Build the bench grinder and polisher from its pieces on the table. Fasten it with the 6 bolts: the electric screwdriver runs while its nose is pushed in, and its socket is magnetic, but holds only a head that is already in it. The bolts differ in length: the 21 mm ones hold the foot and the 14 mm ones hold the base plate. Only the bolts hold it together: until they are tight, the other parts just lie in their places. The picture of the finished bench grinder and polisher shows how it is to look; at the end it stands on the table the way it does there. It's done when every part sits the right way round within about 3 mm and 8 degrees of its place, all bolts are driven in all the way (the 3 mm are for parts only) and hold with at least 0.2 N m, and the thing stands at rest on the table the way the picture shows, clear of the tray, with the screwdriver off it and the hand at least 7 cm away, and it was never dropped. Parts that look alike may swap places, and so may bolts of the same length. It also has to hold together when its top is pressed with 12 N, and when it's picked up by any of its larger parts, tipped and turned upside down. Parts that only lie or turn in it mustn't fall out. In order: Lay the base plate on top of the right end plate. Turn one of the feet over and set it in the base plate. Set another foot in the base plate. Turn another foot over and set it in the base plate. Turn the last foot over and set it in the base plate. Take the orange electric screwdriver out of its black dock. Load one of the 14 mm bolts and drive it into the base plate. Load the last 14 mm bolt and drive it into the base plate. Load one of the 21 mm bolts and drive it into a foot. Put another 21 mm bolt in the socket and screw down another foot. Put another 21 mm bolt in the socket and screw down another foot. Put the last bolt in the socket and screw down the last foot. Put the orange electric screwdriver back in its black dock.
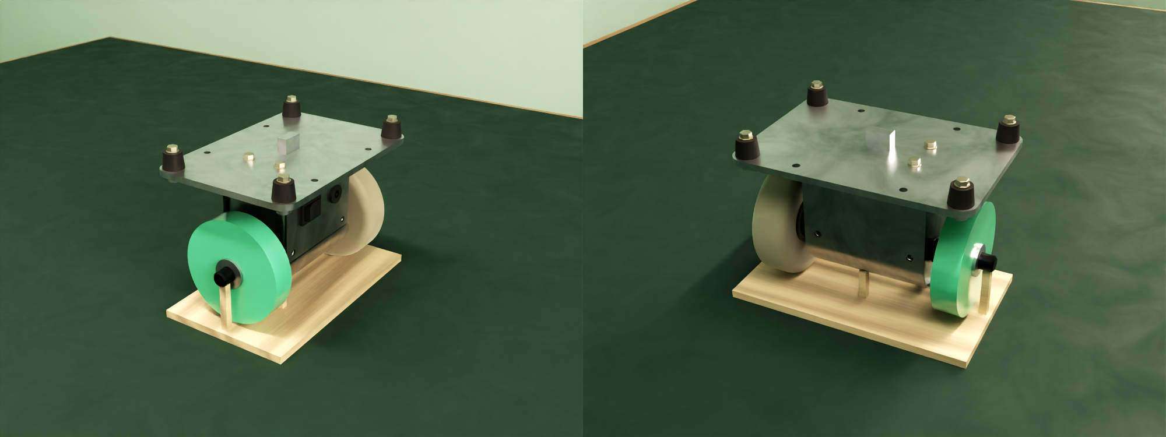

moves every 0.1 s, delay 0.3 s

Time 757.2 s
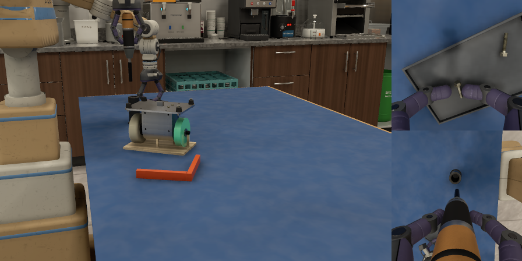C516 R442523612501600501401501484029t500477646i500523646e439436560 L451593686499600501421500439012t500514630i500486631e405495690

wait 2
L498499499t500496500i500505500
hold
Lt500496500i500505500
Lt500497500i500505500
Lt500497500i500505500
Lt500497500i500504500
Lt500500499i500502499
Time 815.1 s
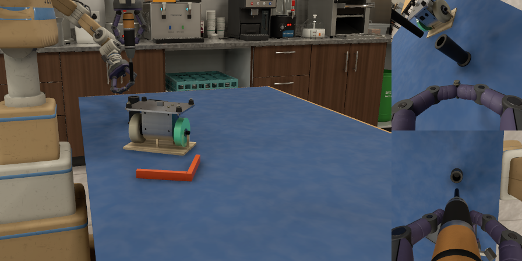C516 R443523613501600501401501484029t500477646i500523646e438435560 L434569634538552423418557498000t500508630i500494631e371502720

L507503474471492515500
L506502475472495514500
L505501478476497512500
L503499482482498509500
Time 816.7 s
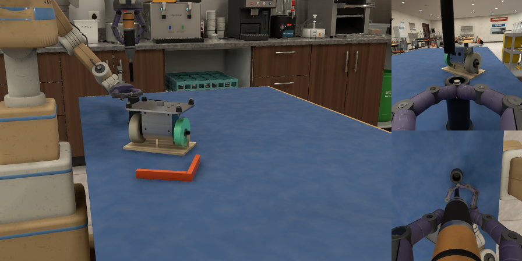C516 R443523613501600501401501484029t500477646i500523646e438435561 L442569611544502410410501456000t500508630i500494630e371529693

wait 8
L499498498
hold
Rt500523491
L500499498
hold
hold
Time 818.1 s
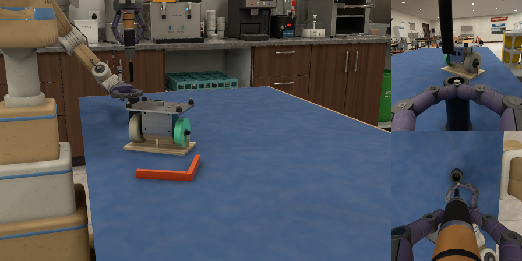C516 R443523613501600501401501484029t500477646i500523646e438435561 L442569611544502410410501456000t500508630i500494630e371529692

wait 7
L500498497
hold
L501499496
hold
hold
L500498497
hold
hold
hold
hold
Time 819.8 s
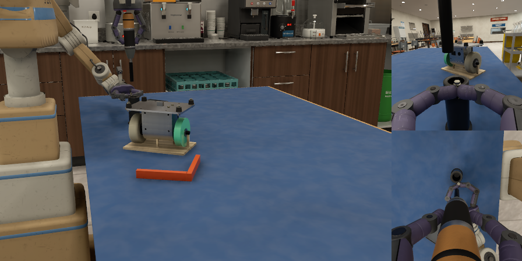C516 R443523613501600501401501484029t500477646i500523646e438435560 L442569611544502410410501456000t500508629i500494630e371529692

Lt500495498
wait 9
R499500497
R499503496
R498508494
R497514493
R497514494
R498511496
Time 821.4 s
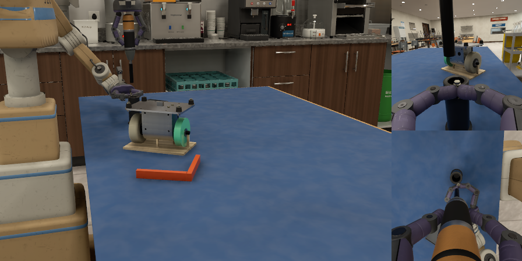C516 R443525612501600501401501484029t500477646i500523646e439436560 L442569611544502410410501456000t500508629i500494630e371529692

R499507497
R499503498
hold
hold
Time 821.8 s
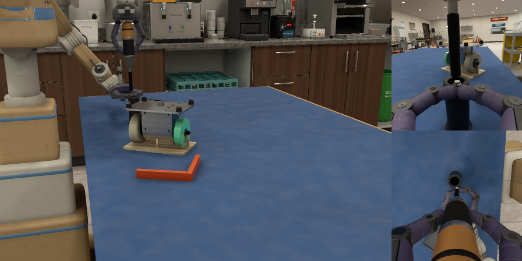C516 R442531611501600501401501484029t500477646i500523646e441439560 L442569611544502410410501456000t500508629i500494630e371529692

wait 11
Li500510493
hold
R499498498
hold
R499499498
hold
R499499498
hold
R499499499
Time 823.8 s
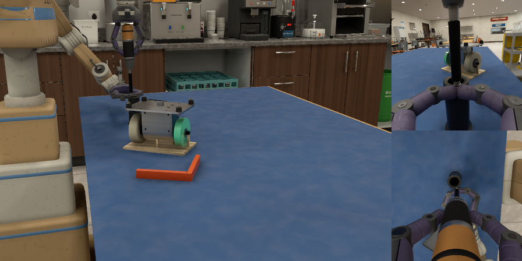C516 R442533611501600501401501484029t500477646i500523646e441440560 L442569611544502410410501456000t500508629i500494630e371529692

hold
hold
L501497497
R499498499
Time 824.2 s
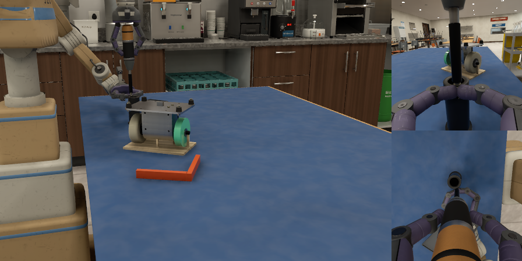C516 R442533611501600501401501484029t500477646i500523646e441441560 L442569611544502410410501456000t500508629i500494630e371529692

hold
R498498498
R498498497
R499498497
hold
R501498498
R500498499
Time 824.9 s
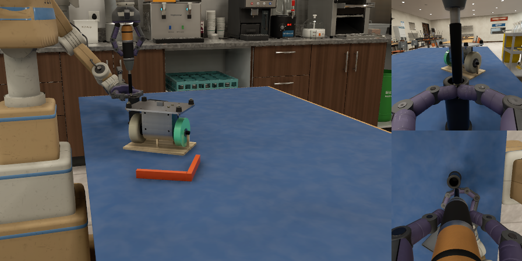C516 R442533611501600501401501484029t500477646i500523646e441441560 L442569611544502410410501456000t500508629i500494630e371529692

R499498500
hold
hold
hold
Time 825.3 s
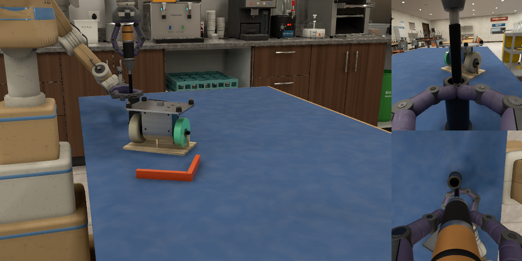C516 R442533610501600501401501484029t500477646i500523646e442441560 L442569611544502410410501456000t500508629i500494630e371529692

hold
hold
hold
hold
hold
R499498498
hold
R499499498
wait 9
R500498499500495500500
R500498499500487500500
R500498498500482500500
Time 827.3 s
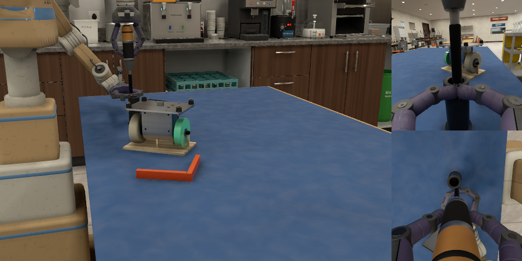C516 R442533611501600501401501484029t500477646i500523646e442441560 L442569611544502410410501456000t500508629i500494630e371529692

R499497498500481500500
R499496498500487500500
L500498497
hold
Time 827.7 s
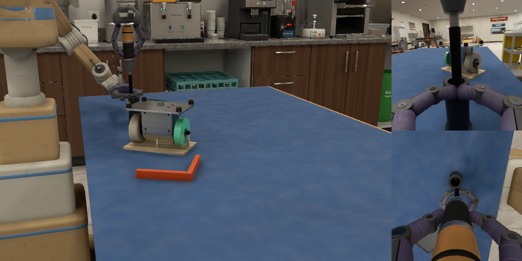C516 R442534611501600500404501472029t500477646i500523646e441440560 L442569611544502410410501456000t500508629i500494630e371529692

hold
hold
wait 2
R499498498
R498499498
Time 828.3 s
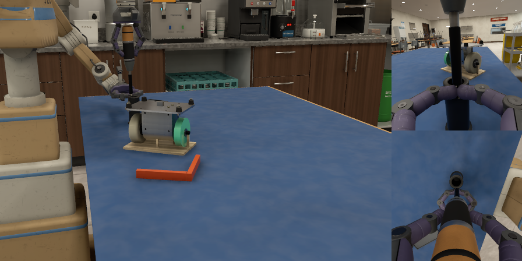C516 R442534611501600500409501458029t500477646i500523646e441440560 L442569611544502410410501456000t500508629i500494630e371529692

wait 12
Lt500494497i500512491
L500498498t500489494i500518486
L500498499t500491495i500515489
L500498500t500497499i500506497
L499498501t500501500i500499500
Lt500504500i500497500
L498499501t500506500i500494500
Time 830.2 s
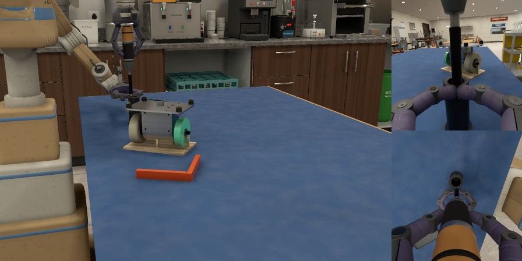C516 R442534610501600500409501458029t500477646i500523646e441440560 L442569611544502410410501456000t500508629i500494630e371529692

R499496499 L497499503t500507500i500492500
R499493499500501500500 L496498505t500504500
R498488500500506500500 L496498504i500496500
R499483499500511501500 L497499503
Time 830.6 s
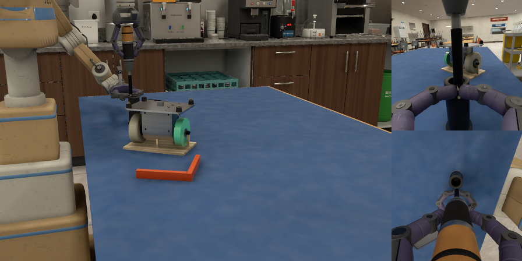C516 R442534610501600500409501458029t500477646i500523646e441440560 L442569611544502410410501456001t500511630i500493630e371529693

R500480499501515501500 L498499502
R500479499501515501500
R500483499500512500500
R500488499500509500500
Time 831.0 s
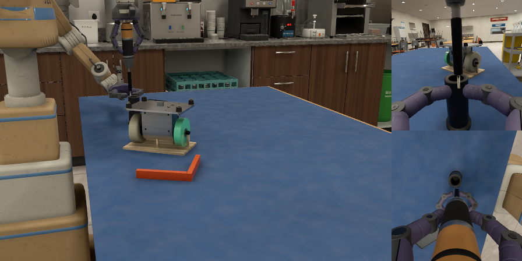C516 R442530611500600500406500466029t500477646i500523646e440438560 L441569613544502410410501456013t500516630i500486630e369528694

R499493499
hold
hold
hold
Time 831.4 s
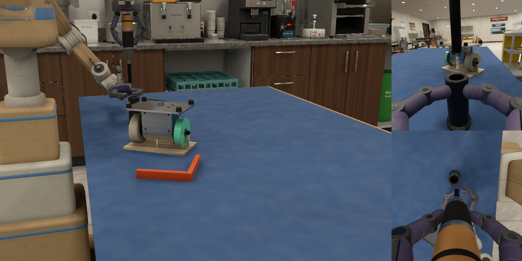C516 R442524611500600501401500483029t500477646i500523646e440436558 L441569614544502410410501456014t500516630i500486630e369528695

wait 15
R500498497
R501497494 L499498500
R504496486 L498498504502500499500i500499500
R508494475e507493478 L495498510505500498500
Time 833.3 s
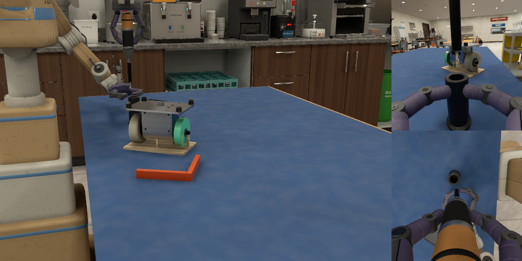C516 R442524611500600501401500484029t500477646i500523646e440436558 L441569614544502410410501456014t500516630i500486630e369528694

R510492465 L492498515511501494500t500501500i500498500
R511490461 L491497520519502490500e500478531
R512490461 L491497523526504486500t500502500i500498500
R513490461 L490496526530506484500
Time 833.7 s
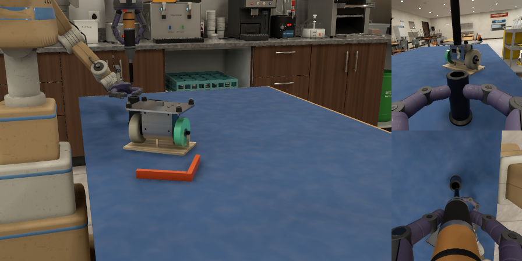C516 R445523604500600501401500484029t500477646i500523646e442434553 L439569617544505410410506456014t500516630i500485630e368527697

R512490461 L490495526532508483500t500503500i500497500
R511490462 L491495525532511484500
R510490462 L493496524531513486500t500503500i500497500
R511491461499500500500e496495469 L494496524530515487500
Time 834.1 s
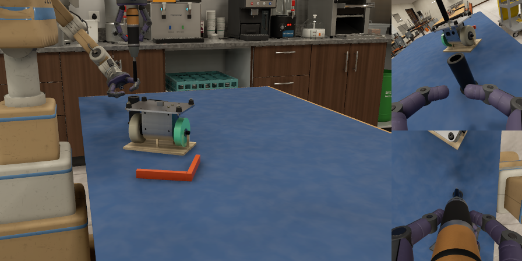C516 R450519588500600501401500484029t500477646i500523646e445432537 L435569627543531415413539470018t500518629i500483630e368516711

R512491461 L494496525530517487500t500502500i500498500
R512491463 L493496524530519489500
R511493466 L493496524530521490500t500503500i500497500
R508496472 L492497524529523492500e521471501
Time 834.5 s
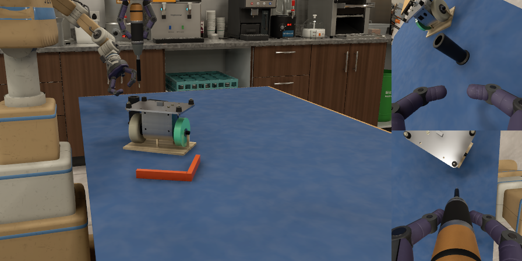C516 R456516571500600501401500484029t500477646i500523646e444430521 L432569638537558428422562510024t500521629i500480630e370502721

R505498480 L492497524528524494500t500503500i500497500
R502500490 L492496524527525495500
R500500497 L493497524526527497500t500502500i500498500
L492498523525527500500t500502501i500498500
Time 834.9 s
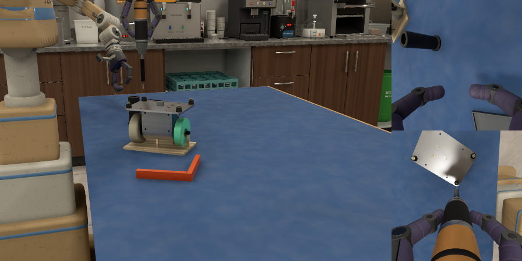C516 R460515558500600501401500484029t500477646i500523646e442430509 L428569650528581448442557558030t500524629i500477630e375490723

L492499523525528502500t500502501i500497500
L493498522524529503500i500498500e532479478
L494498520521530504500t500502500i500498500
L495498518518533505500
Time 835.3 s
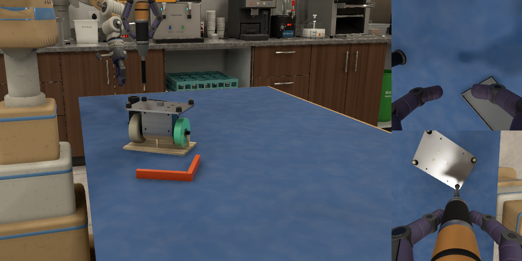C516 R461515557500600501401500484029t500477646i500523646e442431507 L425569662516595473475531592035t500526630i500475630e384481721

L496499513513536504500
L496498506507537502500
L497489503503536501500e507486493
L498475501502532501500
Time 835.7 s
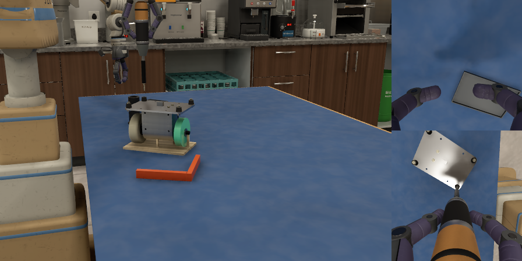C516 R461515557500600501401500484029t500477646i500523646e442431507 L423569671504600496520503598039t500528630i500473631e395473713

L499462500501528500500
L499455499500525500500
L499456499500521501500
L499462500500517501500
